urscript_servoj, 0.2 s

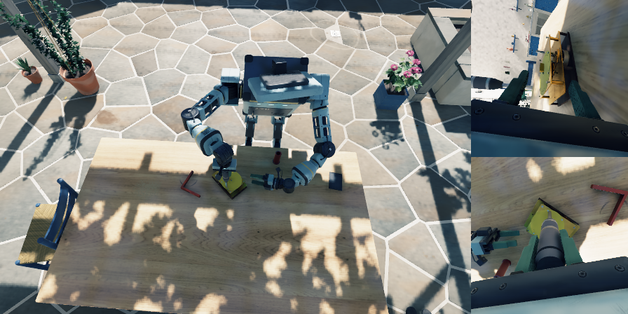R joints 129 36 -83 79 -84 104 -135, 587 -234 1027, -1 1 -100, 0 -100 -1, 34. L joints 83 17 -71 68 139 -55 -2, 517 -83 838, -22 -96 -17, 4 16 -99, 66. Torso joints 378. Base. Camera 1157 -151 2187, -50 -3 -86, -6 100 0
servoj([2.2478, 0.6295, -1.4521, 1.3844, -1.4726, 1.8087, -2.3635]) # right
rq_move(176) # right
servoj([1.4562, 0.3012, -1.2478, 1.1935, 2.4239, -0.9573, -0.0272]) # left
rq_move(102) # left
set_torso([0.378])
set_base([0.000, 0.000, 0.0000])

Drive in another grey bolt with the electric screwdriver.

servoj([2.2541, 0.7356, -1.4359, 1.5057, -1.4492, 1.8350, -2.3423]) # right
rq_move(199) # right
